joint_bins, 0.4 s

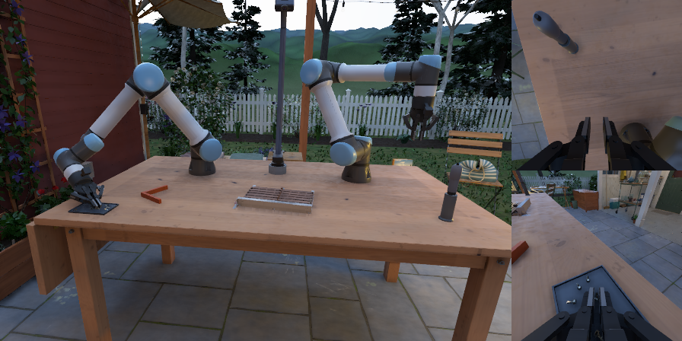R joints -57 38 99 101 41 46, 605 -683 26, 43 73 -53, 86 -50 0, 6. L joints -54 -28 119 91 90 -61, 338 573 290, -1 0 -100, -13 -99 0, 18. Camera 1563 51 470, -95 -11 -28, -12 99 1

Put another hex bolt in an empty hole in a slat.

128 126 129 127 128 128 0 128 128 128 128 128 128 53
